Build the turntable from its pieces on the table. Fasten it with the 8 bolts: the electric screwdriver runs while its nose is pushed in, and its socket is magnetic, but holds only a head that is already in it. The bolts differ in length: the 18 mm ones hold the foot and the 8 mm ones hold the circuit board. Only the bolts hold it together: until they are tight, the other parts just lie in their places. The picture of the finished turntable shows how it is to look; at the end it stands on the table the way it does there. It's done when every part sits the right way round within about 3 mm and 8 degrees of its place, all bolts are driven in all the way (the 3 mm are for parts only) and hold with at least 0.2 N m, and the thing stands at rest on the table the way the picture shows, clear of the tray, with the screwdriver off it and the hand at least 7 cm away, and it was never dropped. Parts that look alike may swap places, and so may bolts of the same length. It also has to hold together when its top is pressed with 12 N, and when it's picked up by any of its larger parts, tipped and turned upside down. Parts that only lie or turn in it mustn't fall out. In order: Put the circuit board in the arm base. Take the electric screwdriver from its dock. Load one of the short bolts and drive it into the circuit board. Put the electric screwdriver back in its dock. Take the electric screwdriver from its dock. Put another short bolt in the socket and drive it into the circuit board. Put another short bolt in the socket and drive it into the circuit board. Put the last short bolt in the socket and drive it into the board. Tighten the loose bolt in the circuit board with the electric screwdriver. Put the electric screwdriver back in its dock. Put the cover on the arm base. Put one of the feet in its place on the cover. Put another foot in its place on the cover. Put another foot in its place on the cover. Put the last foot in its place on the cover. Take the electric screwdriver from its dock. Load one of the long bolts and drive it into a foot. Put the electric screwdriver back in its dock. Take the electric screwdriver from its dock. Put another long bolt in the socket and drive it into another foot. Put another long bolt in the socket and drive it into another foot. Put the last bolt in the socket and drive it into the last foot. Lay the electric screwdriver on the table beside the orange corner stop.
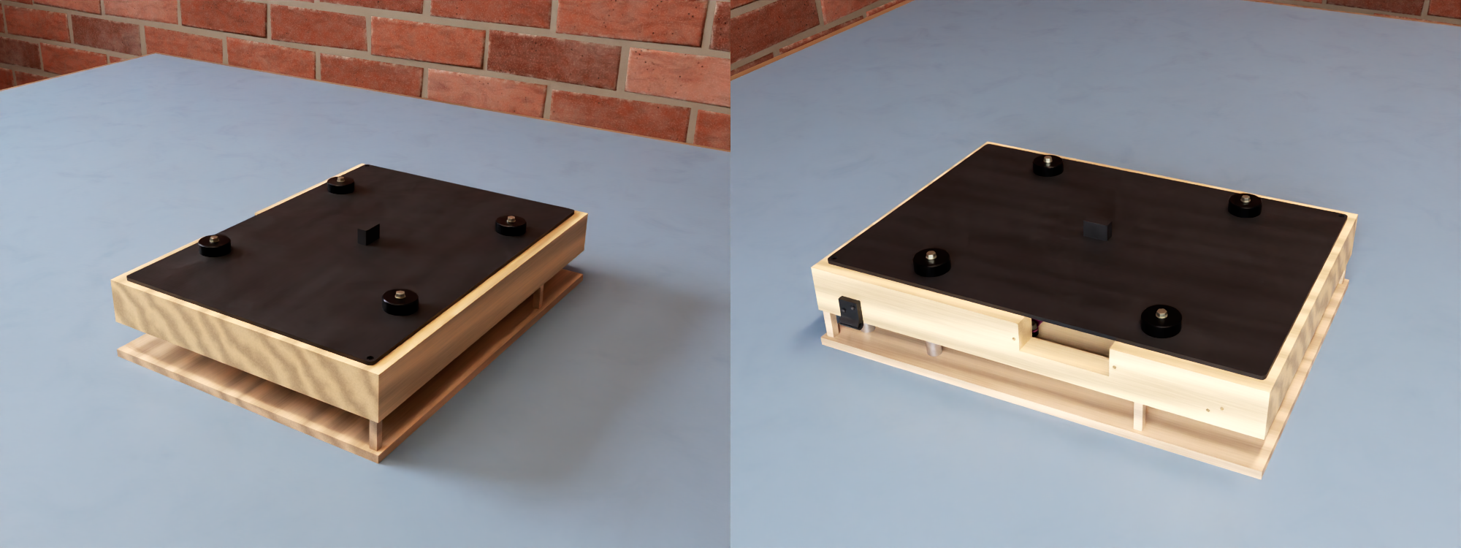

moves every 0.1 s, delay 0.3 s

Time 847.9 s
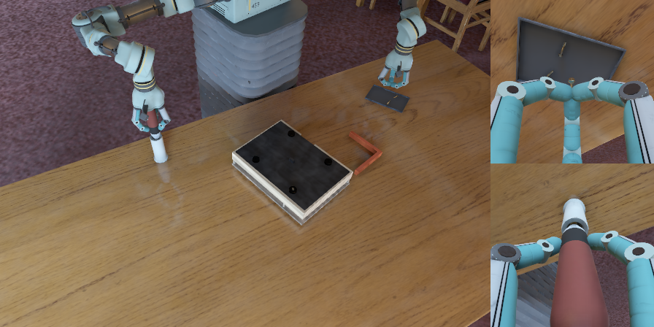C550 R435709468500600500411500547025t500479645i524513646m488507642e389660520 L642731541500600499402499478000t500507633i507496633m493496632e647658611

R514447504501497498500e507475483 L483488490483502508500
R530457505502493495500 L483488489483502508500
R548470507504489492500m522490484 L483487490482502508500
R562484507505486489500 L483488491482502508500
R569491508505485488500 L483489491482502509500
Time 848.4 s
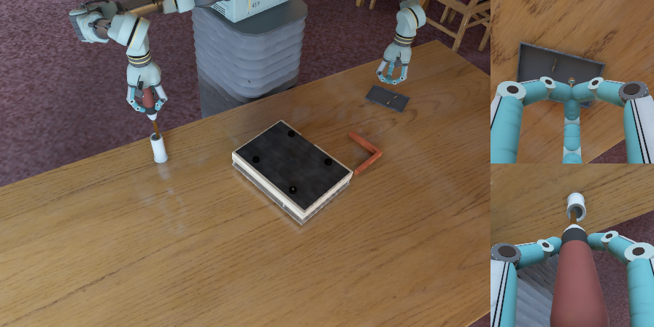C550 R436689468501600499411501546025t500480645i524513646m488507642e390652516 L637725537491598481402487482000t500507633i507496633m493496632e647659618

R570493508505485487500e526492464 L483488490482503509500t500497498
R570493510505485487500 L483489490483503508500
R570493510506485486500 L482489490482503508500
R571492510506484486500e533491465 L483488490482502508500
R571493510505485486500 L483488491482502508500
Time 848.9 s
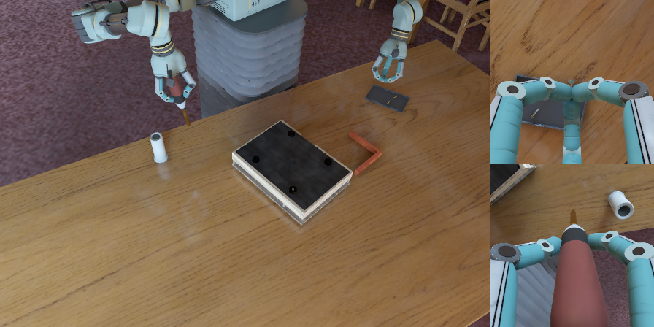C550 R460681471514599507405511530025t500480645i524513646m488507642e398646504 L629720531479589459404473489000t500507633i507496633m493496632e647663626

R571494511505485486500 L482488491482502508500
R571494511504485486500 L481488491482502508500
R572494510504485485500i467477476e542497467 L480487490482501508500
R572495509503486485500 L480488489482501507500
R573494508502487484500t501521489m521490485 L481488489482501507500
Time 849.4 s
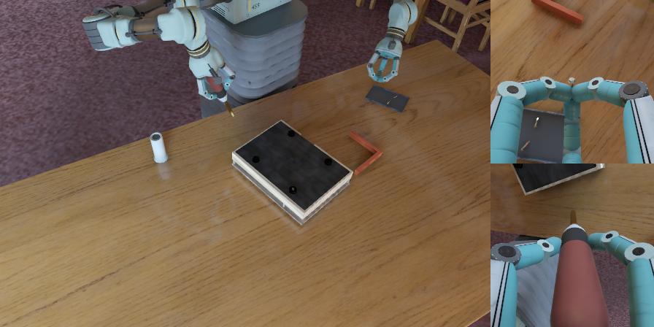C550 R488679474528594519404527510025t500480644i523513646m488507642e410643490 L622715526469574440408461501000t500507633i507496633m493496632e645670632

R572495507501488483500t501521489 L482489489482501507500
R572494507500488482500t501521489 L483489489482501507500
R571495508500488482500t501521489 L482488489482501507500
R572495508500488482500t501521489e550508480 L482489489482501507500
R572495509500488482500t501520489 L483489490483501507500
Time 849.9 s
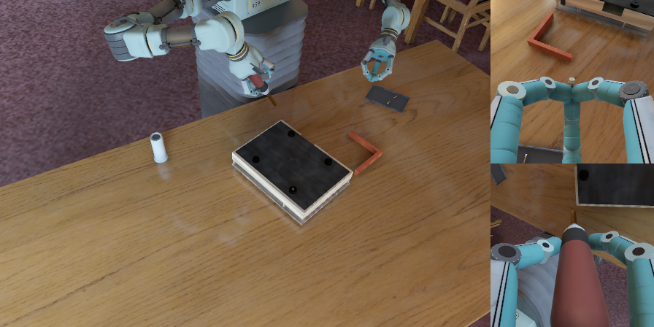C550 R518677478541586530411545493024t500480645i523513646m488507642e428642478 L614710521461553425412454513000t500507633i507496633m493496632e643676636

R570495509500488483500t501520489 L484490491484501506500
R566495508500489484500t501521489 L486491492486501505500
R559495507500490485500t501521489 L487492493487501505500
R551495506500492487500i467476475 L489493494489501504500
R542495506500493489500 L491494495491501503500
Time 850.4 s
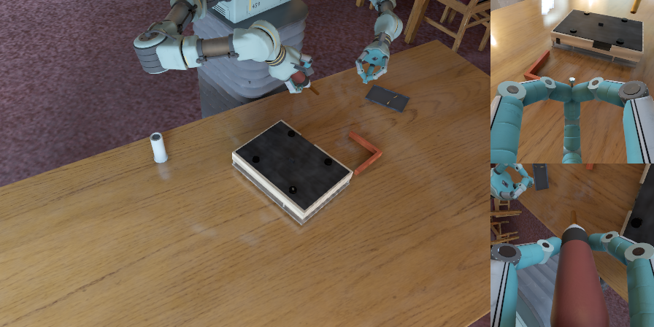C550 R548676481554574539427565479024t500480644i523513646m488507642e448646470 L607705516456530416417450526000t500507633i507496633m493496632e639686637

R532495505500495491500m521491485 L493495496493500502500
R524496504500496493500 L494497497494500502500
R515497502t501520489 L496497498
Rt501520489i468476476
Rt501521489
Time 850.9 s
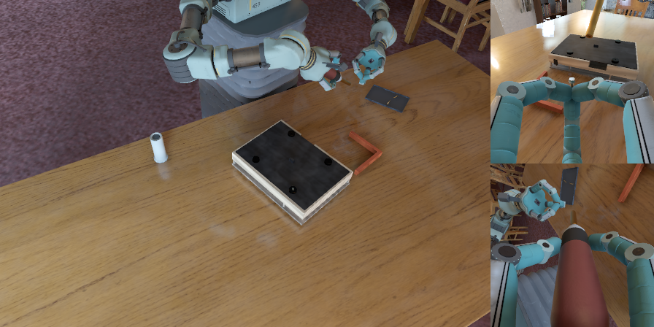C550 R569674484561564547442576471024t500480644i523514646m488507642e465650467 L603703513453515413420450534000t500507633i507496633m493496632e634695635

Rt501521489i467476475m520491486
Rt501520489
Rt501520489
R499498501t501521489
Rt501521489
Rt501521489i468476475
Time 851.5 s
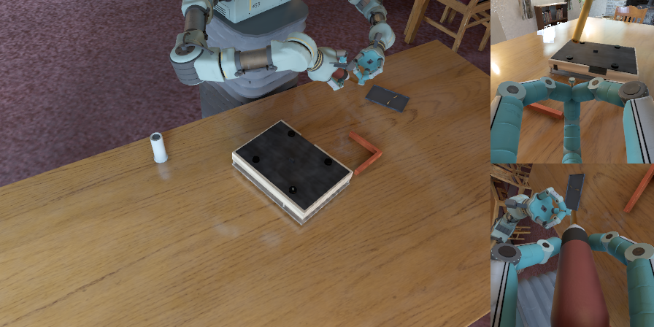C550 R573674484562562548445578470024t500480644i523514646m488507642e468652467 L603702513453512412421451536000t500507633i507496633m493496632e633697635

Rt501520489
Rt501520488
Rt501521489
Rt501521489
Rt501520489
Rt501520489
Rt501520489
Rt501520489
Rt501520489i468475475
Rt501521489
Rt501521489m519492487
Rt501521489i468476476
Rt501520489
Rt501520489
Rt501520489i468475475
Rt501521489
Rt501521489
Rt501521489i468476476
Rt501520489
Rt501520489
R500496502499500500500t501520489i468475475
R504492505496499503500t501521489
R509486510493497506500t501521489
R515480516489496510500t501520489i468476476
R520475521487495513500t501520489
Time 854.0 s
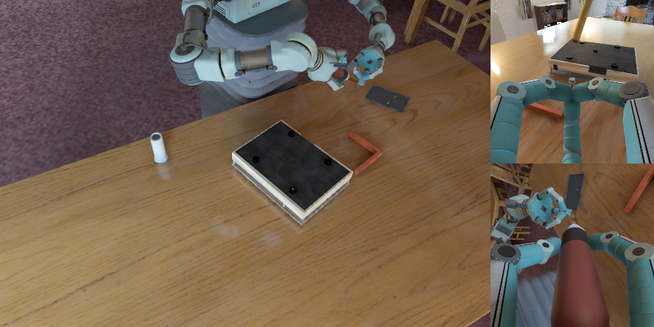C550 R573674484562562548445578470024t500480644i523513646m488507642e468652467 L603702513453512412421451536000t500507633i507496633m493496632e633697635

R523473524484495515500t501520489
R524473526483495516500t501521489i468475475
R525476528482495517500t501521489m518492488
R525479530482494517500t501521489
R526482532482494517500t501521489
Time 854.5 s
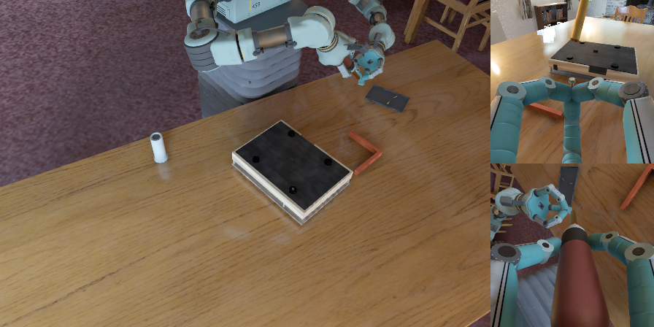C550 R579668490551576542437565457024t500480644i523513646m488507642e480639468 L603702512453512412421451536000t500507633i507496633m493496632e633697635

R526486532482494516500t501521489
R526490533483494516500t501521489
R525493532484495515500t501521489
R522496529485495514500t501521489
R519498525486496512500t501521489
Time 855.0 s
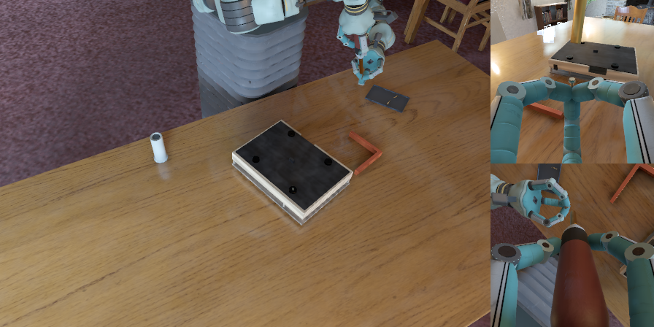C550 R589661500528593524429536439024t500480644i523513646m488507642e504618478 L603702513453512412421451536000t500507633i507496633m493496632e633697635

R515499521488496510500t501521489
R512499518491497508500t501521489
R509498514493498506500t501521488
R506498510495499504500t501521488
Rt501521488m517492488
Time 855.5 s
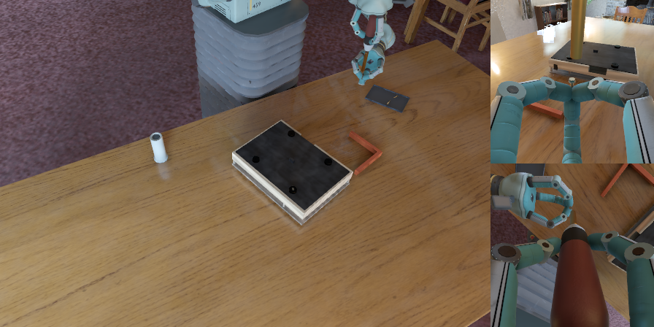C550 R597660511507600505429509430024t500480645i523513646m488507642e524607495 L603702513453512412421450536000t500507633i507496633m493496632e633697635

Rt501521489
Rt501521488i467475474
R498498501500500500500t501521489
R498498501t501521489m517492489
Rt501521489
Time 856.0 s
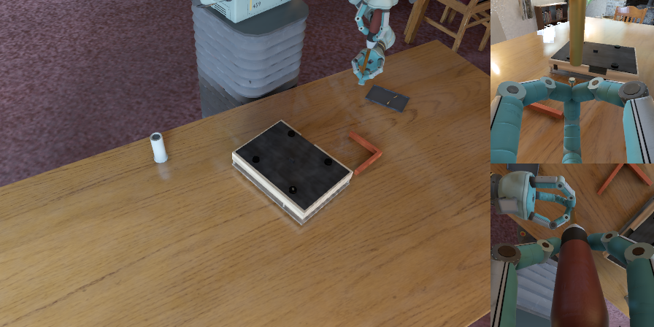C550 R600660515501600498430500428024t500479645i523513646m488507642e530605503 L603702513453512412421450536000t500507633i507496633m493496632e633697635

Rt501521489
Rt502521489
Rt502521489
Rt502521489
Rt502521489
Rt502521489
Rt502521489
Rt502521489
Rt502521489m516493489
Rt502521489
Rt502521489
Rt502521489
Rt502521489
Rt502521489
Rt502521489m516493490
Rt502521489
Rt502521489
Rt502521489
Rt502521489
Rt502521489
Rt502521489
Rt502521489
Rt502521489
Rt502521489m515493490
Rt502521489
Rt502521488
Rt502521488
Rt502521488i467475473
Rt502521488
R500500500500502500500t502521489
R503503501500505500500t502521489i468475474
R504506501500506500500t502521488
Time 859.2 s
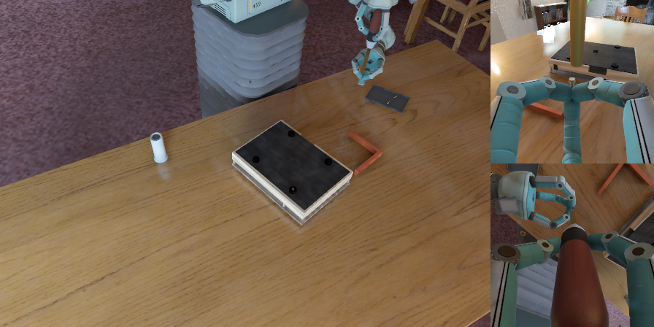C550 R600660515501600498430500428024t500479644i523513646m488507642e530605503 L603702513453512412421450536000t500507633i507496633m493496632e633697635

R503507501500506500500t502521489
R500506500t502521489
R498504500t502521489
R497502500t502521489
Rt502521489m515494491
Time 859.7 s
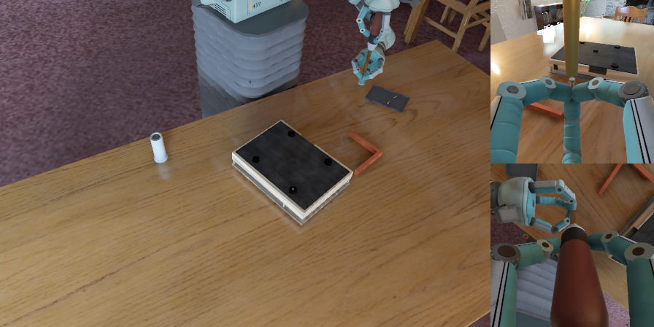C550 R602663515500600498426499433025t500479645i523513646m488507642e532607504 L603702513453512412421450536000t500507633i507496633m493496632e633697635

Rt502521489
Rt502521489
Rt502521489
Rt502521489
Rt502521489
Rt502521489i468474474
Rt502521489
Rt502521489
Rt502521489
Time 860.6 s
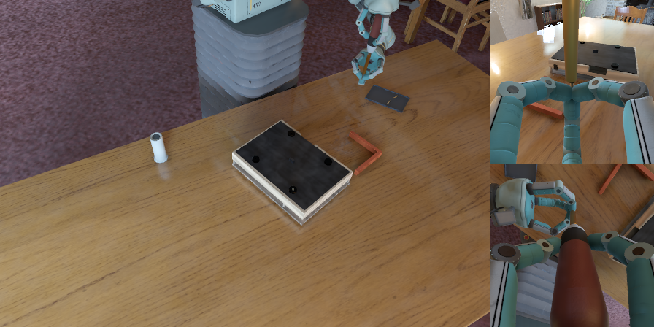C550 R602664515501600498426499433025t500479645i523513646m488507642e532608503 L603702513453512412421450536000t500507633i507496633m493496632e633697635

Rt502521489
Rt502521489
Rt502521489
Rt502522489
R497498500t502522489
R497498499t502522488
Rt502522488
Rt502522488
Rt502522488
Rt502522488
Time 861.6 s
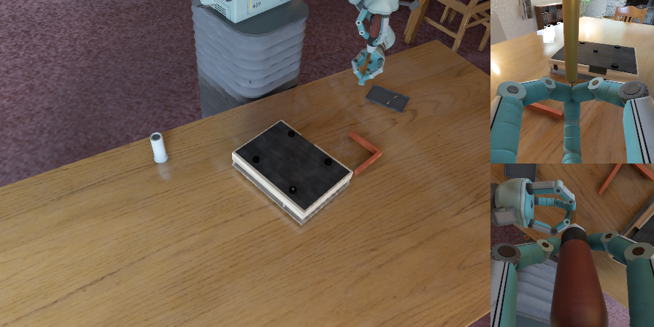C550 R602664514501600498426499433025t500479645i523513646m488507642e532608503 L603702513453512412421450536000t500507633i507496633m493496632e633697635

Rt502522488
Rt502522488
Rt502522488
Rt502522488
Rt502522488
Rt502522488m514494491
Rt502522488
Rt502522488
Rt502522488
Rt502522488
Rt502522488
R497498500t502522488
Rt502522488
Rt502522488
Rt502522488
Rt502522488
Rt502522488
Rt502522488
Rt502522488
Rt502522488
Rt502522488
Rt502522488
Rt502522488
Rt502522488
Rt502522488
Rt502522488
Rt502522488
Rt502522488
R498499500t502522488
R498501500t502522488
Rt502522488
Rt502522488
Rt502522488i469474474
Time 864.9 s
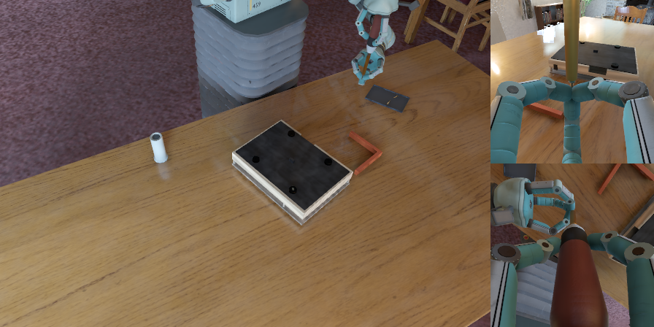C550 R601664514501600498426499433025t500479645i523513646m488507642e532608503 L603702513453512412421450536000t500507633i507496633m493496632e633697635

Rt502522488i468474474
R497496501t502522488
R497494500t502522488
R497491501t502522488m514494492
R498487501t502522488
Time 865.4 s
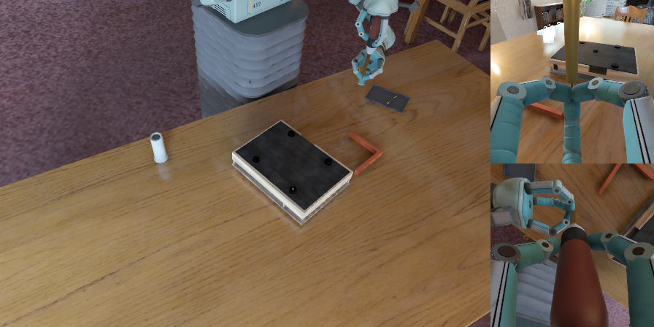C550 R601665514501600499426499433025t500479645i524512646m488507642e532608502 L603702513453512412421450536000t500507632i506496633m493496632e633697635

R498484501t502522488
R498481501t502522488
R498482500t502522488 Lt500497498i496502497m505503497
R498483500t502522488 Lt500496498i495503496m506503497
R498487500t502522488 Lt500496497i494503495m506504496
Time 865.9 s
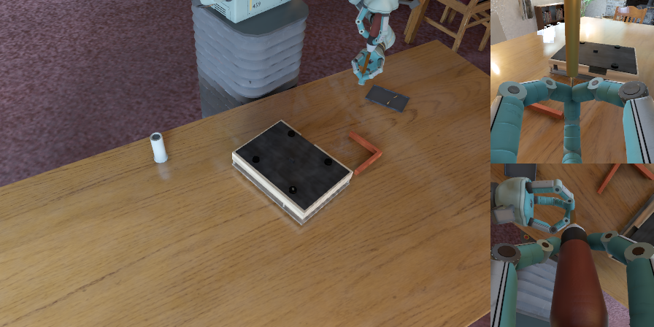C550 R601662514501600499426500433025t500479645i523512646m488507642e531606503 L603702513453512412421451536000t500507632i506497632m493496632e633697635

Rt502522488 Lt500495497m507504496
Rt502522488 Li493503495m507504495
Rt502522488
Rt502522488
Rt502522488
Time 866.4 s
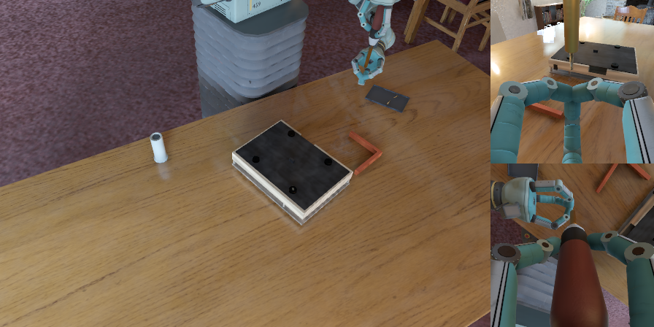C550 R601657514501600498426499433025t500479645i523512646m488507642e531604505 L603702513453512412421450536000t500506632i506497632m494496632e633697635

Rt502522488
Rt502522488
Rt502522488
Rt502522488
Rt502522488
Rt502522488
Rt502522488
Rt502522488
Rt502522488
Rt502522488
Rt502522488
Rt502522488
Rt502522488
Rt502522488m513494492
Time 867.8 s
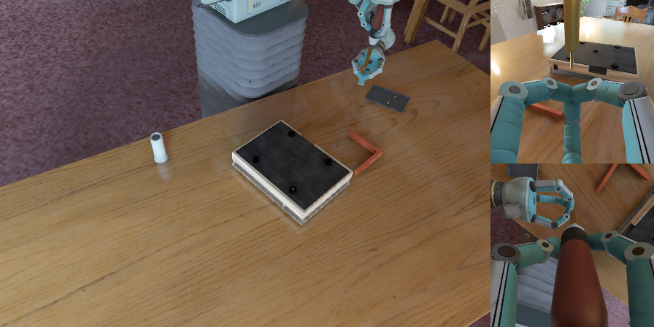C550 R601657514501600498426499433025t500479645i523512646m488507642e531603505 L603702513453512412421450536000t500506632i506497632m494496632e633697635

Rt502522488
Rt502522488
Rt502522488
Rt502522488
R498497501t502522488 L499499501501500501500t500497498i495502497m505503497
R497494501t502522488 L501500502503499502500t500495497i494503495m507504496
R496492500t502522488 L503501503507498504500t500496497
R493494498500499500500t502522488 L506502505511496507500t500499498i497501497m503502497
R490498495500498500500t502522488 L508503506515495509500t500504500i502498500m498499500
R486502493500497500500t502522488 L510505507518494511500t500506501i505497501m496497501
R484504491500496500500t502523488 L511505507519494511500i505497501m496497501e516469500
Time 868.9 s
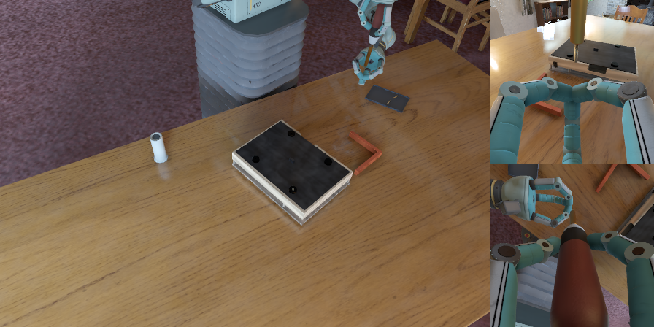C550 R601655514501600498426499433025t500479645i523512646m488507642e531603506 L604703513454514412422447533000t500506632i506497632m494496632e634696635

R481505490500496500500t502523488 L512505508520494512500m497498501
R480507489500495500500t502522488 L513506508520494512500t500501500
R478508488500495500500t502522488i469474474 L513506508521493512500
R477509487500494500500t502522488 L513507508521492512500
R475509486500495500500t502523488i468474474 L513507508520492512500
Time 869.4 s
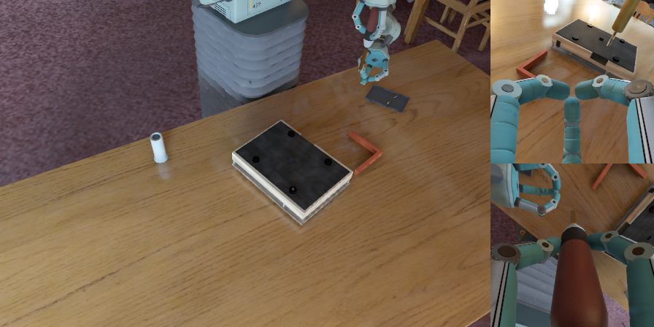C550 R596657511500600499429499430025t500479645i523512646m488507642e527603501 L609706516458529414430430511008t500512633i511494633m490494633e640685637

R474509485500494500500t502523488 L513507508520491511500
R475509485500494500500t502523488 L512506507520490511500
R475509485500494500500t502523488i469474474 L512506508520489510500
R476510485500494500500t502523488 L511506508519488510500
R476510485500494500500t502523488 L511506509519488510500
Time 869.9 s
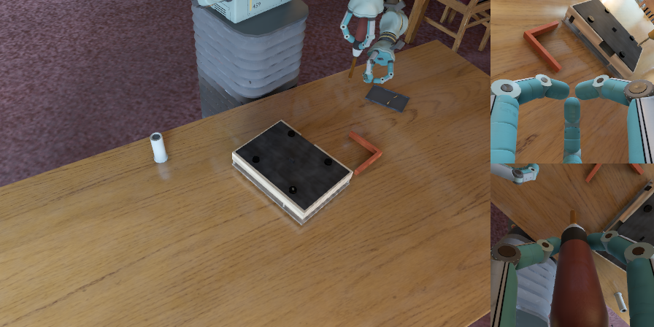C550 R587662505500600499434499425025t500479645i524512646m488507642e519604493 L615710519460545420443420483009t500512633i511494633m489494633e643677637

R476509485500494500500t502523488 L511506509519487509500
R475508486500494500500t502523488 L512506509519487509500
R475509486500495499500t502523488 L512507508519487509500
R474510487500494500500t502523488 L512507508518486509500
R474511487500494500500t502523488 L512507507518486508500
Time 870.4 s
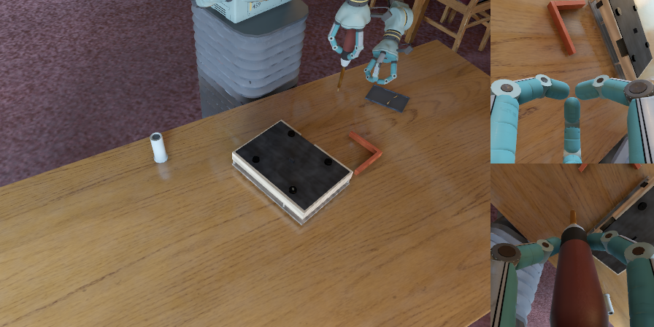C550 R578666499500600499441499419025t500479645i524512646m488507642e510607486 L620713522465560428460421453009t500512633i511494633m489494633e645671635

R475510486500494500500t502523488 L512507507518485507500
R476509486500494500500t502523488 L513506507517484507500
R477509486500494500500t502523488 L513506507517483506500
R476509486500494500500t502523488i468474474 L513507508517483506500
R475510486500494500500t502523488 L513507508517483505500
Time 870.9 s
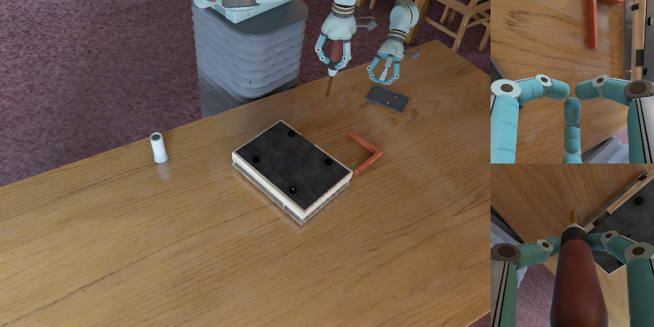C550 R569671493501600499448499415025t500479645i524512646m488507642e500609481 L626717526470573439481433429009t500512633i511494633m489494633e646668633

R474510487500495500500t502523488 L513507508516482504500
R474510487500495500500t502523488 L512506507516482504500
R475510487499495500500t502523488 L512506507516482503500
R476509487499494499500t502523488 L512506507516481503500
R477509487500494500500t502523488 L512507508516481503500
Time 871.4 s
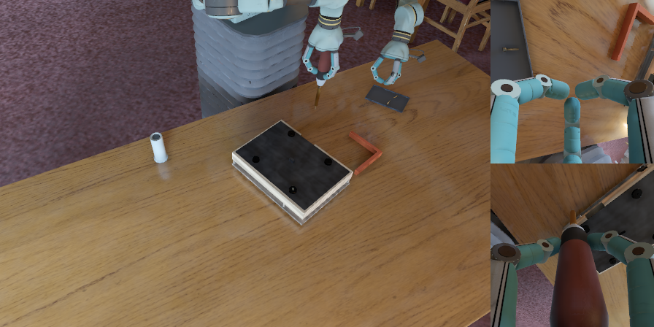C550 R559676487501600499455499411025t500479645i524512646m488507642e491612476 L632721529477584451505451413009t500512633i511494633m489494633e646665629

R478508487500495500500t502523488 L513507507515480502500
R480507488500495500500t502523488m513493492 L512507508514480501500
R481506489500496500500t502523488 L512507508514480500500
R482506491500496500500t502523488 L512507509513480500500
R483505492500496500500t502523488 L513507508513480499500
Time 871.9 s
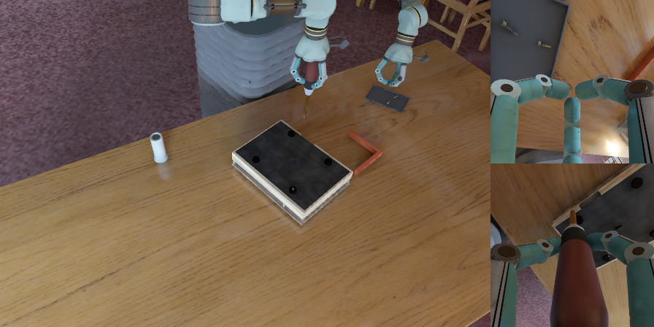C550 R550680482501600498462499408025t500479645i524512646m488507642e481615474 L638725532484592465531471409009t500512633i511494633m489494633e647663624

R485505493t502523488 L514507508513479498500e500494482
R487505494500497500500t502523488 L514507508513479498500
R489506495500497500500t502523488 L513507508513479498500
R491507496t502523488 L512506507512480498500
R494508498t502523488 L510506506511482498500
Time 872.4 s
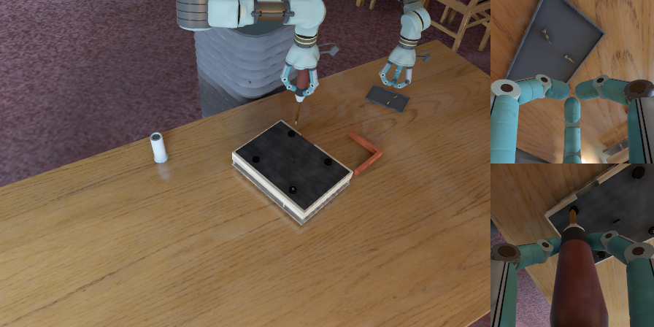C550 R544684478501600499467499406025t500479645i523512646m488507642e474617472 L644729536493598480556487418009t500512633i511494633m489494633e647662619

R497508499t502523488 L509505505509484498500
R499507500t502523488m513494492 L508505505508487498500
R500505500t502523488 L507504504506489498500
R500504501t502523488 L505502503505492499500
R499502501t502523488 L503501503504494499500
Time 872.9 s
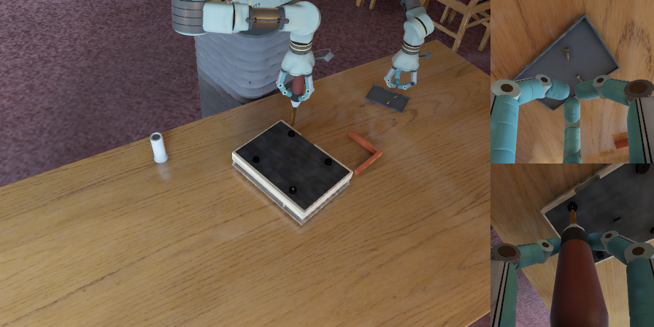C550 R541687476501600499469499405025t500479645i523512646m488507642e471619471 L649732539499600494575497434009t500512633i511494633m489494633e647660613

R499501501t502523488
Rt502523488
Rt502523488
Rt502523488
Rt502523488
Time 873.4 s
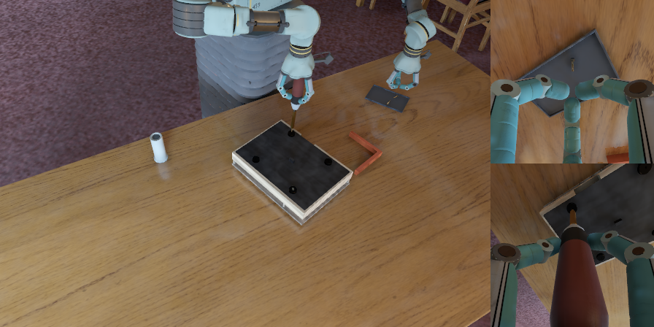C550 R542690476501600499469499405025t500479645i524512646m488507642e472621471 L651733540500600501581500442009t500512633i511494633m489494633e646660610

Rt502523488
Rt502523487
Rt502523487
Rt502523488
Rt502523488
Rt502523488
Rt502523488
Rt502523487
Rt502523487
Rt502523487
Rt502523488
Rt502522488
Rt502522488
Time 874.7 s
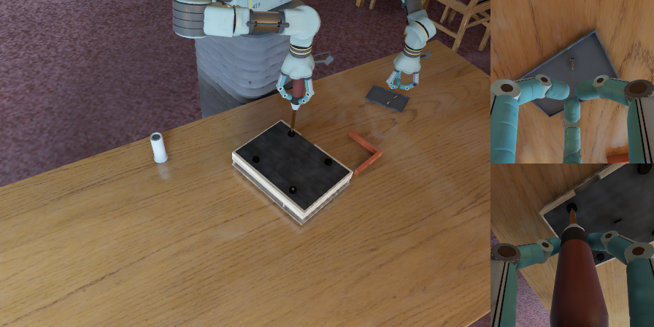C550 R542690476501600499469499405025t500479645i524512646m488507642e472621471 L651733540500600501581500442009t500512633i511494633m489494633e646660609

Rt502523487i468474473
Rt502523487
Rt502523487
Rt502522488i469474474
Rt502522488
Rt502522488
Rt502523487i468474473
Rt502523487
Rt502522488
Rt502522488i469474474
Rt502522488
R499499502500500499500t502523487i468474473
R499501503t502523487
R500502503t502522488
